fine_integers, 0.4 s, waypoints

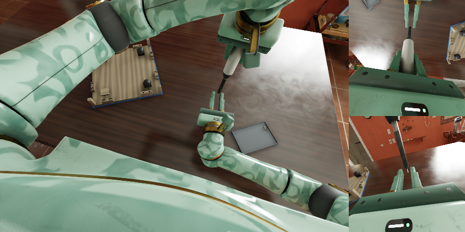R 478 -43 854, 100 10 0, 10 -100 -1, 20. L 493 -44 1026, 32 -3 -95, 9 100 0, 30. Base. Camera 138 18 1321, 42 13 -90, 29 -96 0
47793,-4309,85383,-21687,-980,-21710,1968,49274,-4409,102612,1262,28138,-258,2961,0,0,0

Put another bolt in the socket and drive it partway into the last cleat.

44970,-6249,84504,-23197,-1491,-20544,1968,51693,260,103902,1384,28133,-273,0,0,-1,0
